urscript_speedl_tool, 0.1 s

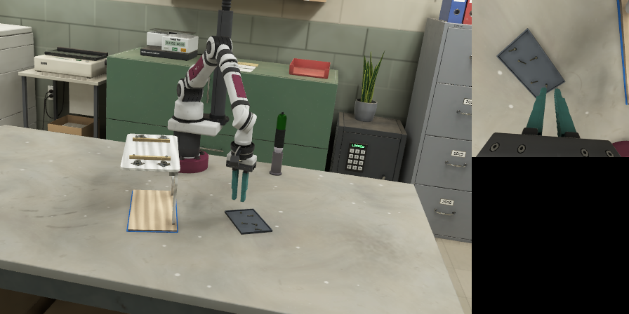R 63 608 1436, 2 99 10, -94 -1 35, 16. Camera 669, 3 32 95, 100 -9 0

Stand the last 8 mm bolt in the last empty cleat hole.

speedl(in_tool([0.005, -0.026, 0.046, -0.05, 0.05, -0.43]), a=5)
rq_move(204)
